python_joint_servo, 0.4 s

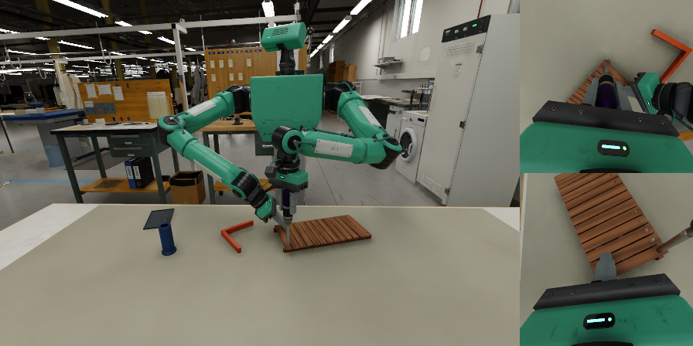R joints 77 26 -111 93 -71 29 -48, 534 39 37, -7 67 -74, 99 11 0, 0. L joints 64 17 -63 84 63 -104 24, 633 55 158, 0 0 -100, -55 -83 0, 29. Torso joints 644. Base. Camera 1316 118 515, -92 -20 -33, -19 98 -4
right.servo_j([1.346, 0.459, -1.934, 1.625, -1.233, 0.511, -0.846])
right.gripper.move(0.000)
left.servo_j([1.123, 0.299, -1.104, 1.471, 1.098, -1.820, 0.422])
left.gripper.move(0.029)
torso.move(0.644)
base.move(0.000, 0.000, 0.000)

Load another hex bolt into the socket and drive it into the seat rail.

right.servo_j([1.340, 0.453, -1.940, 1.617, -1.236, 0.511, -0.846])
right.gripper.move(0.003)
left.servo_j([1.166, 0.315, -1.142, 1.481, 1.151, -1.804, 0.445])
left.gripper.move(0.000)
torso.move(0.645)
